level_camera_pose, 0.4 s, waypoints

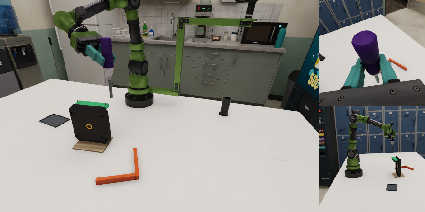R -171 133 576, 74 48 -47, -54 -1 -84, 35. Camera 468, 1 47 89, 100 -3 0
R457533394574548453446499416035

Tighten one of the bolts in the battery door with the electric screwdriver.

R453538394571548448442499419025
